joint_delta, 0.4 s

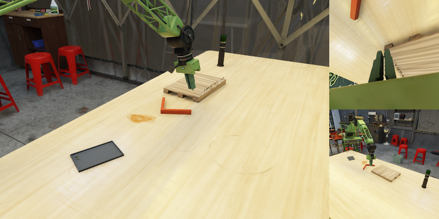R joints -7 65 64 -15 40 5, 1138 97 72, 22 -14 -97, -21 96 -19, 6. Torso joints 688. Base. Camera 527 -768 506, 42 78 -45, 88 -47 0

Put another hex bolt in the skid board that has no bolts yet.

R507545393629459472494 B500500500
